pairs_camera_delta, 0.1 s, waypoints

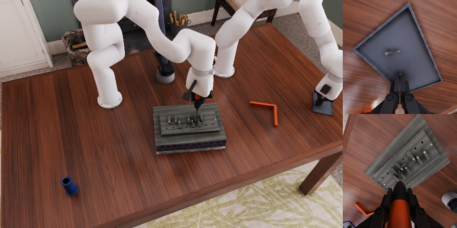R 111 -67 1178, -1 64 77, -81 -46 37, 30. L 755 -63 1448, -13 70 70, 63 60 -49, 2. Camera 1861, 1 -64 -77

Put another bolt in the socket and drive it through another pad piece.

R: position x=+0 y=+1 z=+1 grip=-30 | L: position x=+0 y=+0 z=+0 rotation rx=-0.2 ry=+0.4 rz=+0.1 grip=-2
